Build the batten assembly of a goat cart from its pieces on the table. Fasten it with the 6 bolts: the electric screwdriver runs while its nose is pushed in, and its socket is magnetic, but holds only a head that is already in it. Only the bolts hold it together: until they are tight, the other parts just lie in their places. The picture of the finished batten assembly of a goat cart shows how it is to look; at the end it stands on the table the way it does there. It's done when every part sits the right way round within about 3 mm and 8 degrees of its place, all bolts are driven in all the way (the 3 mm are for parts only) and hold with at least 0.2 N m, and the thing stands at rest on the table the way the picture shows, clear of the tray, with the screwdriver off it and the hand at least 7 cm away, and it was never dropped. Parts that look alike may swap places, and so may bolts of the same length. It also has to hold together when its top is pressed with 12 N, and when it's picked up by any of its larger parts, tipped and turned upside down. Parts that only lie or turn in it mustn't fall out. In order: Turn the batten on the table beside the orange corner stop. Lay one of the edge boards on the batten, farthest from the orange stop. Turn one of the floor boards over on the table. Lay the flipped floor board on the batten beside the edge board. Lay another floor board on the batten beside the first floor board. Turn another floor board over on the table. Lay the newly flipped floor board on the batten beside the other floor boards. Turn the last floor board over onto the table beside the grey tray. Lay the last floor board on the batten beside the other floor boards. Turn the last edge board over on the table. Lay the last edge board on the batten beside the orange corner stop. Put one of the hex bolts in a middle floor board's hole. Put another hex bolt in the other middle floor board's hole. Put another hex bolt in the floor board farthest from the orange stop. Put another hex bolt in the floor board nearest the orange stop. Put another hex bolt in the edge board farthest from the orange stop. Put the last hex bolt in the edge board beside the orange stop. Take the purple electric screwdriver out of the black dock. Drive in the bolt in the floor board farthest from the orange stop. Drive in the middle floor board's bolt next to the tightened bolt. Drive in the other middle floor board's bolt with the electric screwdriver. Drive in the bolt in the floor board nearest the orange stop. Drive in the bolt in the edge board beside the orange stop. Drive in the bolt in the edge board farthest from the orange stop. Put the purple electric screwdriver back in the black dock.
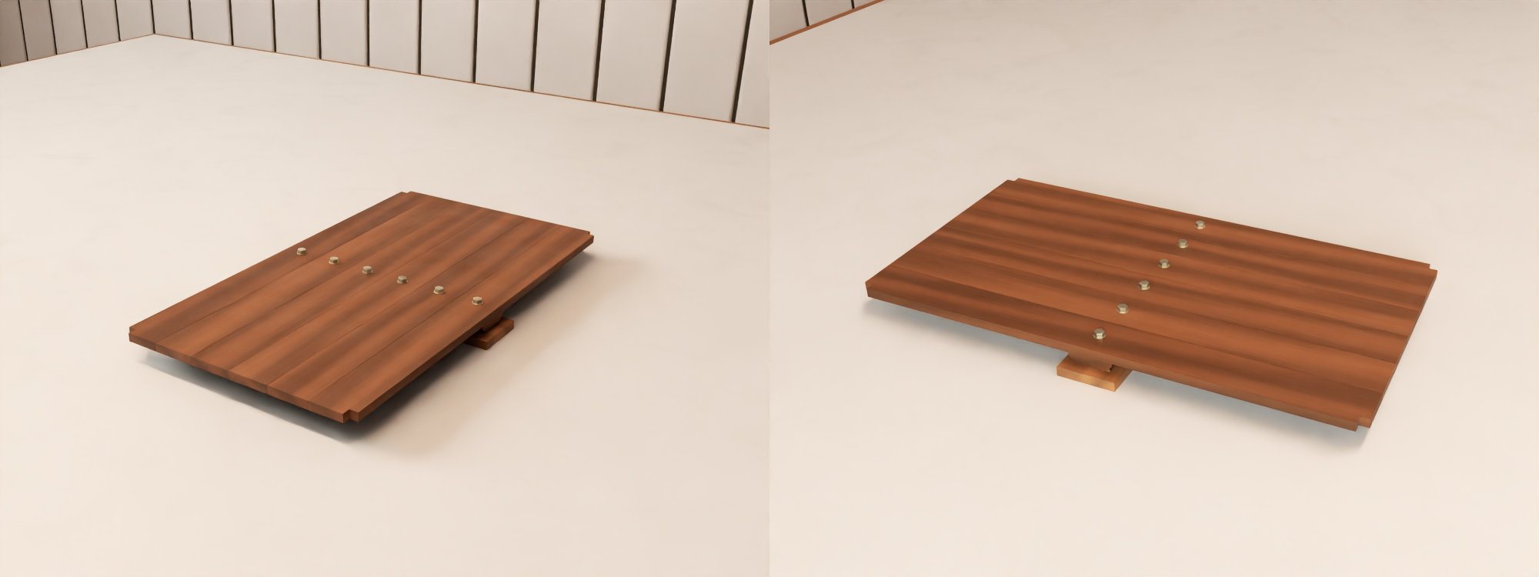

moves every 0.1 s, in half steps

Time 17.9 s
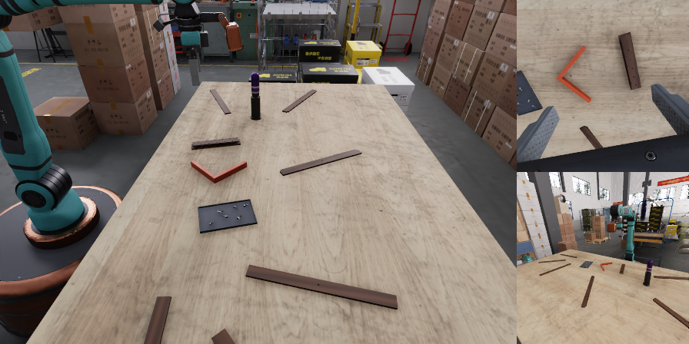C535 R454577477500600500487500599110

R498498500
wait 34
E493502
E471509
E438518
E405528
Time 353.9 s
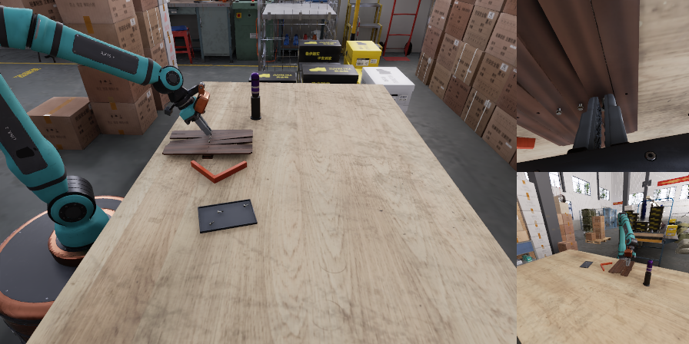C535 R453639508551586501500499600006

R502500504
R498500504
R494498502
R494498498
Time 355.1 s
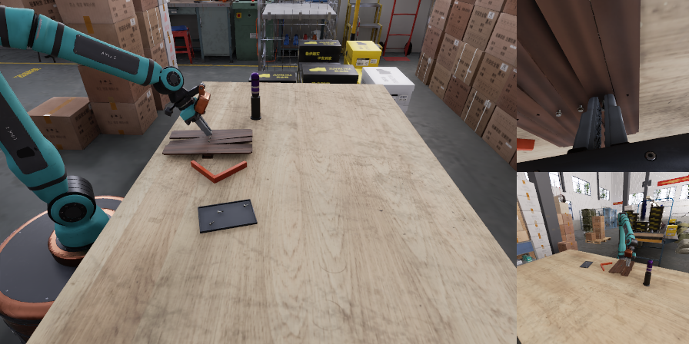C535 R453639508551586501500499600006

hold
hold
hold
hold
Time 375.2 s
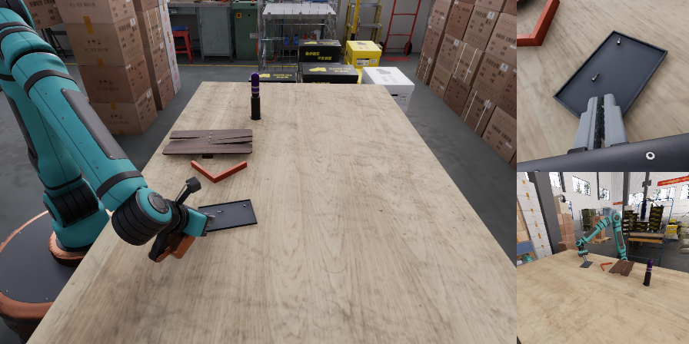C535 R467641396539565565585500448006

R490416548476460510500
R486420574468446513500
R485436598460436513500
R486456610455432510500
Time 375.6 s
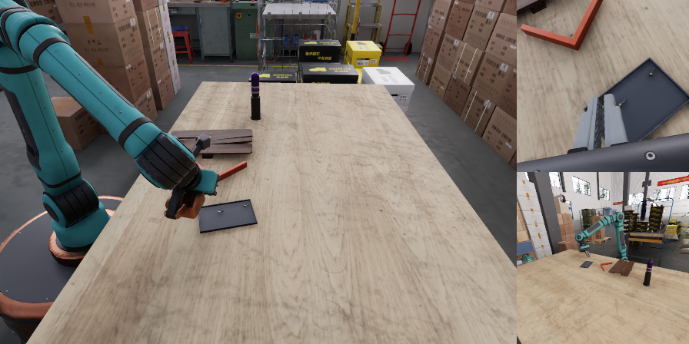C535 R465626410513581557598499480006

R486478611453430504500
R486490607453428499500
R482494603454428494500
R483494601455428491500
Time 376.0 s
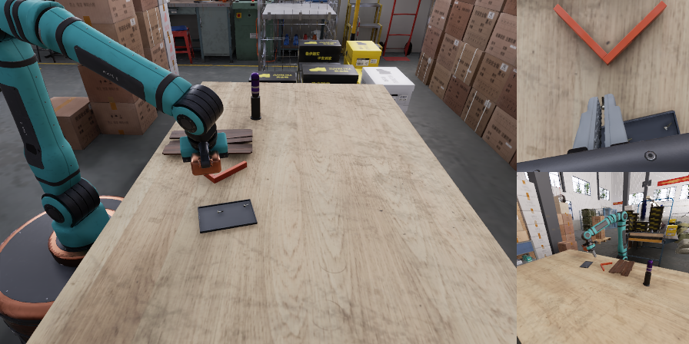C535 R463625428493594532597499524006

R482496598456428484500
R482498595458428479500
R483498595460428472500
R485494595462430469500
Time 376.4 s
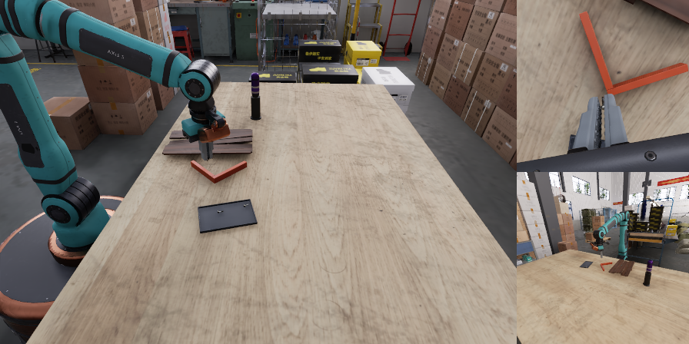C535 R460624445497600504577500563006

R484492600466430465500
R482494603471430463500
R479498606477428459500
R477506609482428457500
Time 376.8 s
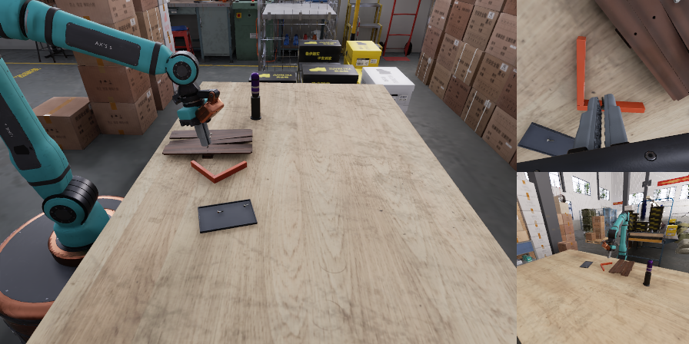C535 R457624464522597489543500590006

R477516616487430455500
R478526615491434456500
R483540599498446463500
R489548573501460473500
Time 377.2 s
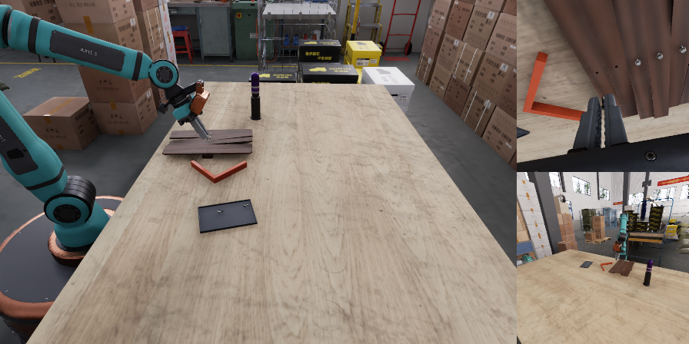C535 R454629483548588496507501600006

R494546541502476484500
R497536518
R496520504502498498500
hold
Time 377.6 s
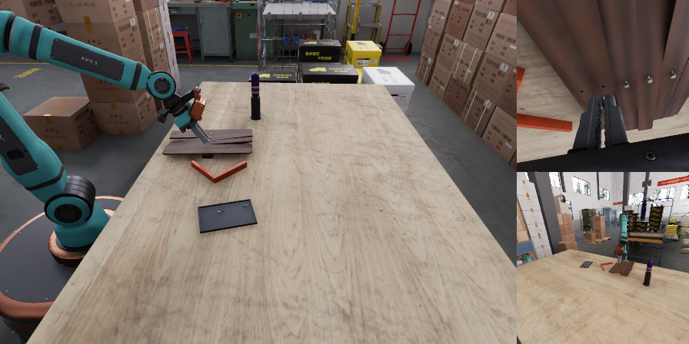C535 R453635486552585500500500600006

hold
hold
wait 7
R496502502
R494506504
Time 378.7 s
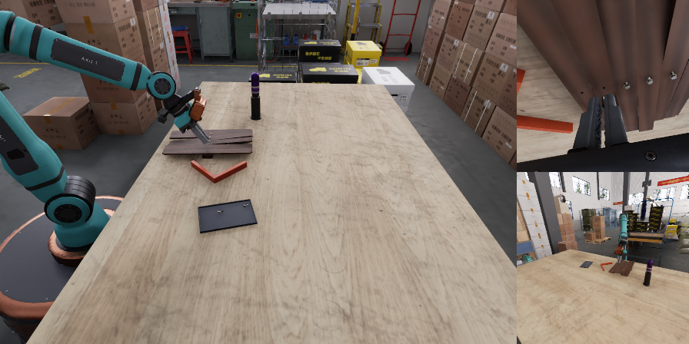C535 R453635487552585500500500600006

R492510504500500502500
R494510504
R496508504
R498506502
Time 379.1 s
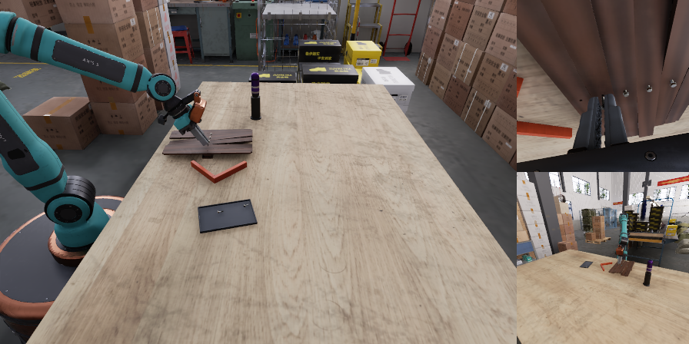C535 R452637487551586500500500600006

hold
R500502500
R498500502
hold
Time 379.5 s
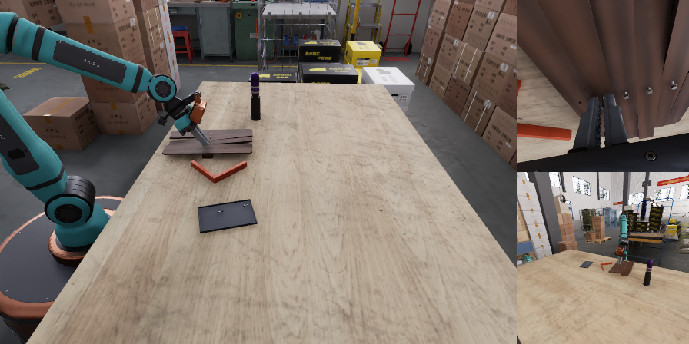C535 R453638487551586500500500600006

R496496500
R496496496
R498498496
R502500498
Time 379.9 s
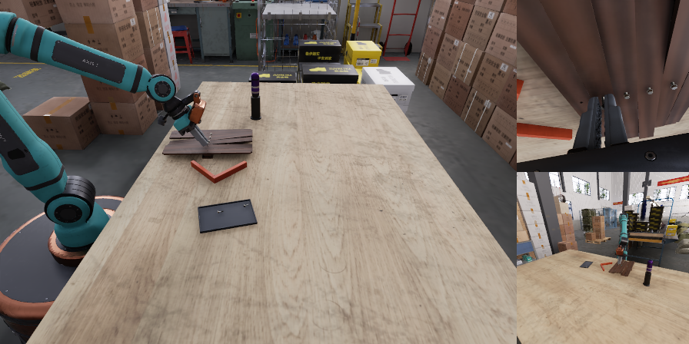C535 R452638487551586500500500600006

R504500502
R504500502
R500500502
R496500500
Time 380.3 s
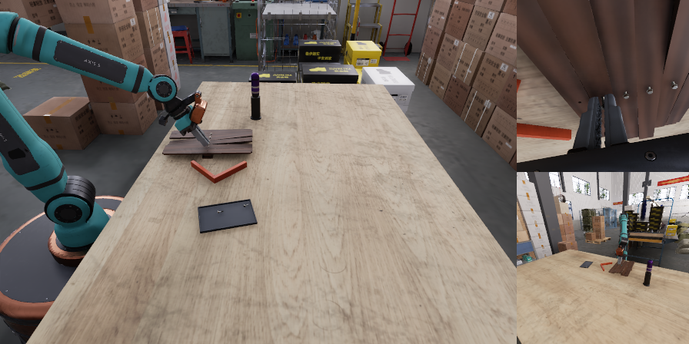C535 R453638487551586500500500600006

hold
R496498498
R498498496
hold
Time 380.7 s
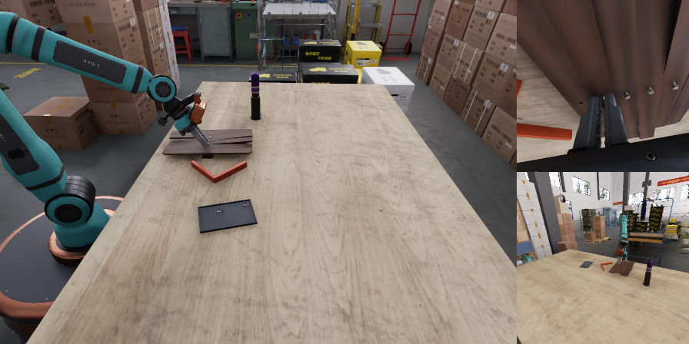C535 R453638487551586500500500600006

R498500500
R496500502
R496502504
hold
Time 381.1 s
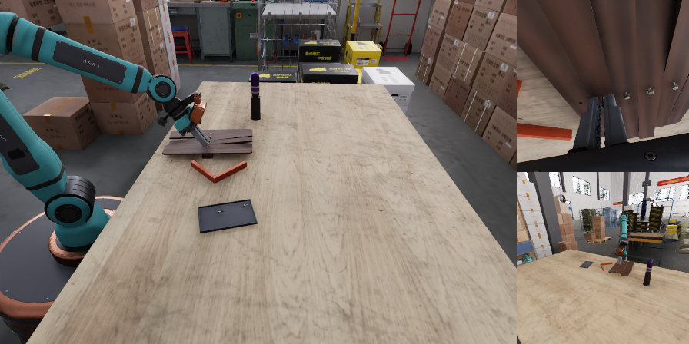C535 R453638487552586500500500600006

hold
hold
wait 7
R498504500
hold
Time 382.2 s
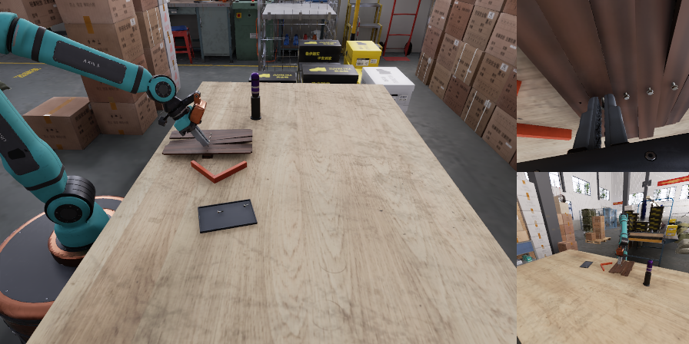C535 R453638487552586500500500600006

hold
hold
hold
hold
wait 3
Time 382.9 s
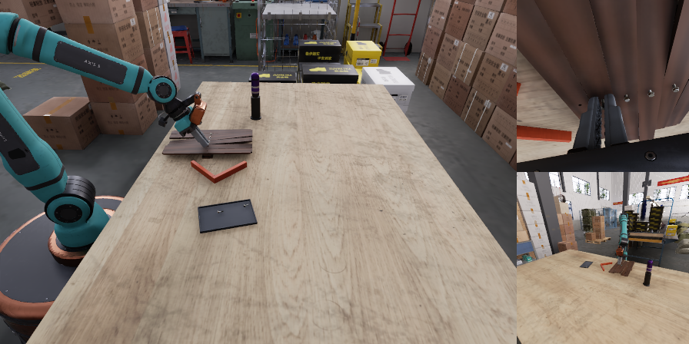C535 R453639487551586500500500600006

R498498500500500500515
R498498500500500500504
hold
hold
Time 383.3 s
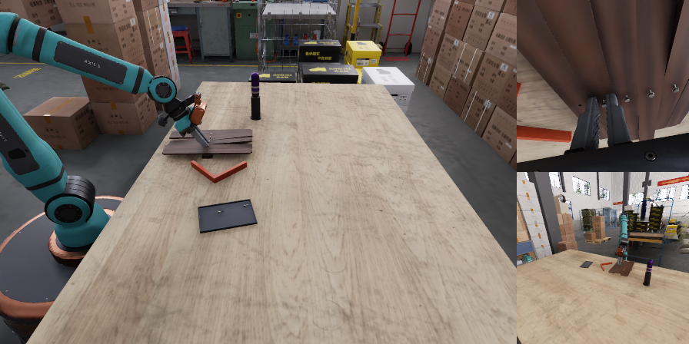C535 R452639487551586500500500600010

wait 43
R498494500
R498486500
R500470496500502502500
R510448482500516508500
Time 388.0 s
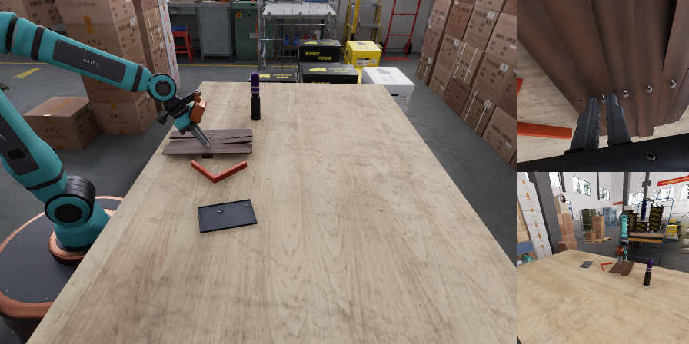C535 R453636487551586500501500600010

R520434462502532518515
R533438437505554530500
R540452419509568537500
R540468409515578542500
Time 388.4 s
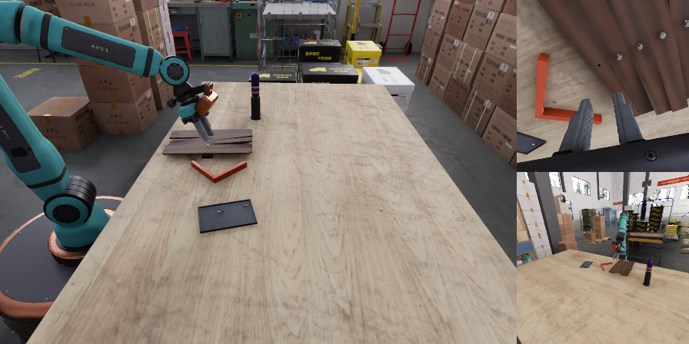C535 R458627476533594490532499595025

R539480408517580541500
R538490413523580540500
R542496419527580535500
R541498423532580534500
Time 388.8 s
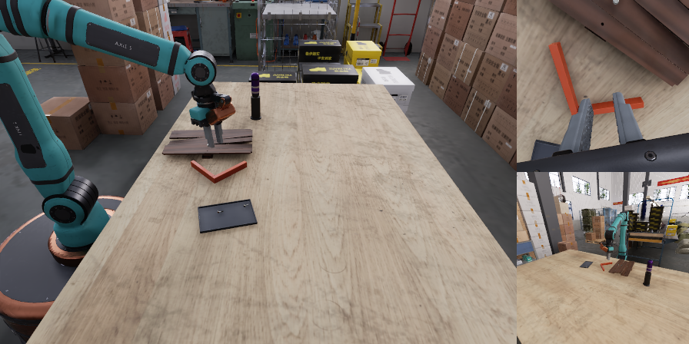C535 R466625462506600496573498569025

R536496425534580528500
R535496423538580524500
R537496424540580519500
R536500424543580512500
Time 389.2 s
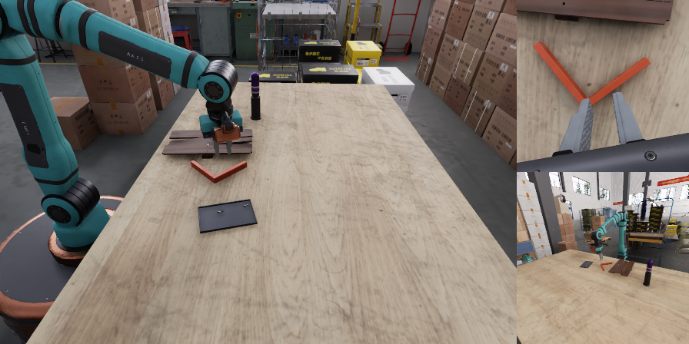C535 R473625448496598520597499526025

R535502427544578506500
R533502425545578501500
R534500422544578497500
R535504420544580490500
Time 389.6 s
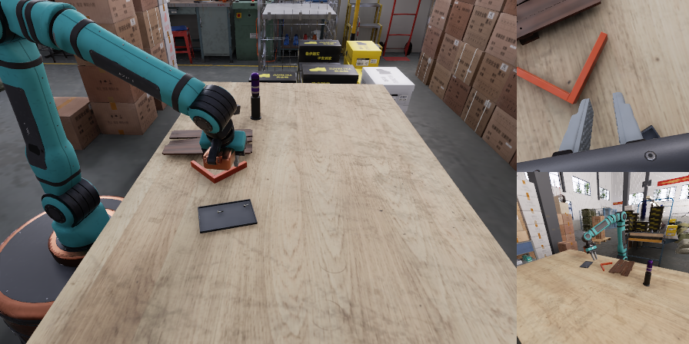C535 R478625436508590543599499484025

R535510417542578485500
R537520414540580480500
R541532413535576476500
R537552425530570476500
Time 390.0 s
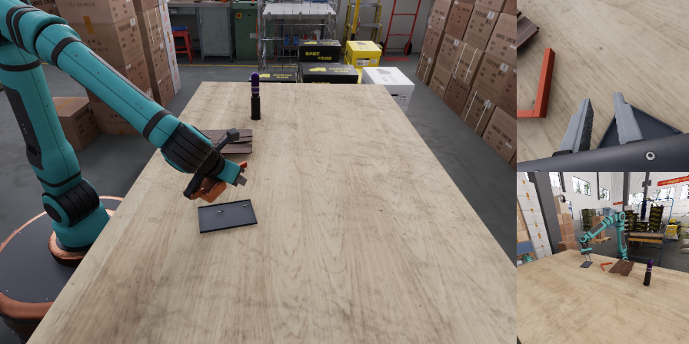C535 R486629419544573553576500435025

R527562442520556477500
R514560465513536485500
R505544486504518493500
R500522497500506497500
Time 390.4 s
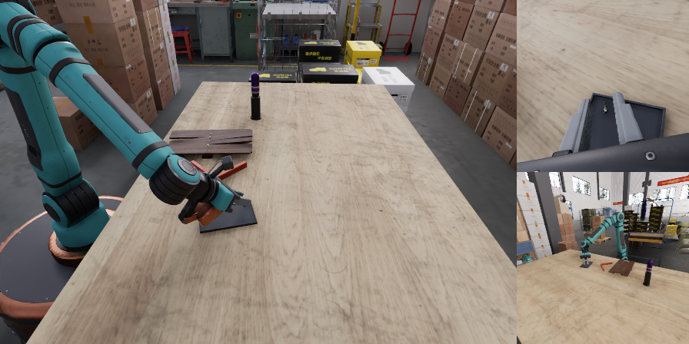C535 R489639412560564547561501421025

hold
hold
R499498502
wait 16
R499500502500500500487
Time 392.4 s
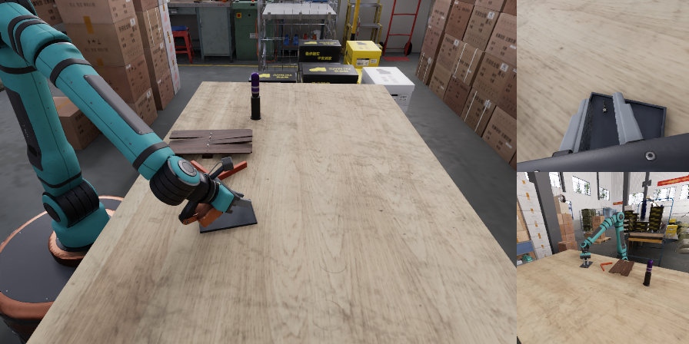C535 R489640413561565547561500421025

R499504504
R501508506
R499508504
R499508502
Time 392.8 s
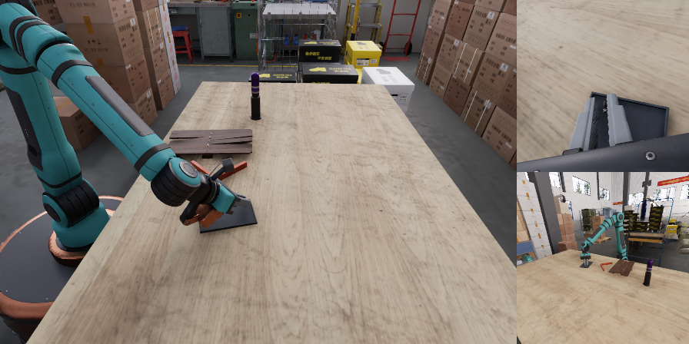C535 R489641413561565547561500421012

R497508500
R499506502
R499506502
R499504502
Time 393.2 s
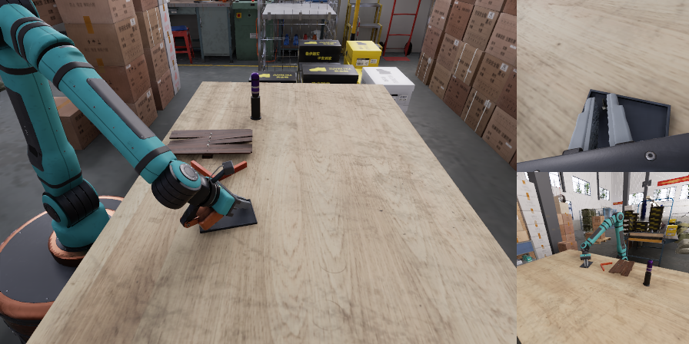C535 R489643413561565547561500421012

hold
hold
R499500502500498500500
hold
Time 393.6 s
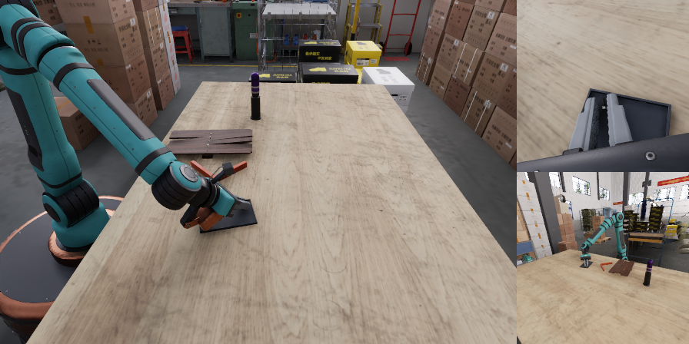C535 R489643413560564547561500421012

hold
hold
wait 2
R499500502500500500488
hold
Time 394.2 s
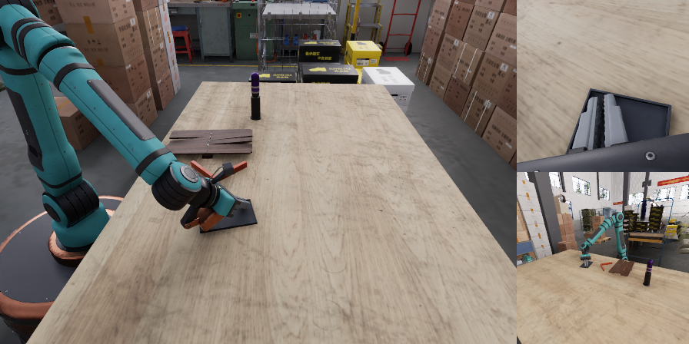C535 R489643413560564547562500421006

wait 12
R499490502
R498480503
R494454511495492503500
R491430521491480508500
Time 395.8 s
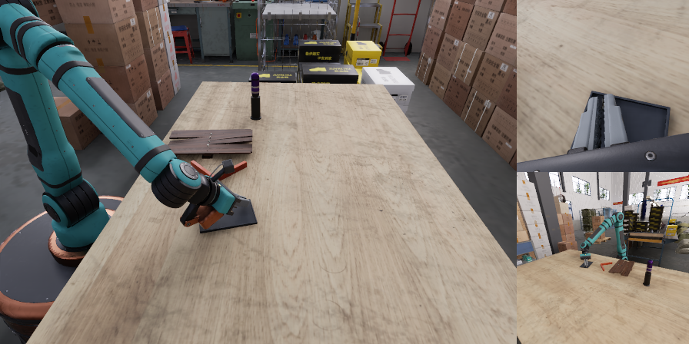C535 R489642413560564547562500421006

R484416546483462515500
R477416573477448520500
R467434598471436522500
R458456612466428522500
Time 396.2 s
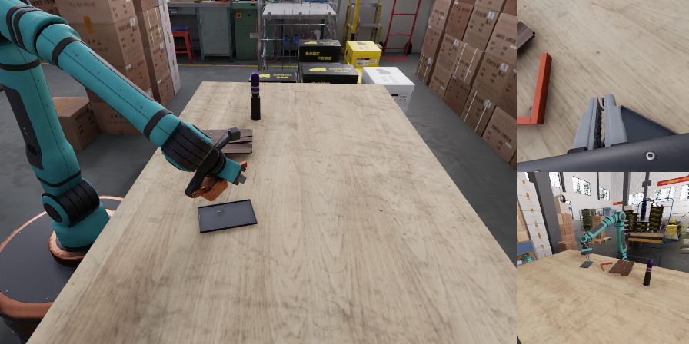C535 R486627424539576552581499441006

R453478616462424520500
R453490612461422516500
R456498607457422512500
R462500607456422506500
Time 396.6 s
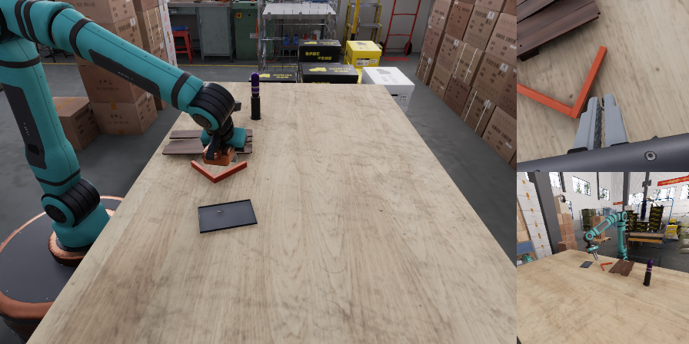C535 R478625444508590542599499484006

R464498605456422501500
R464494604458422496500
R462494601459422489500
R459494600460424484500
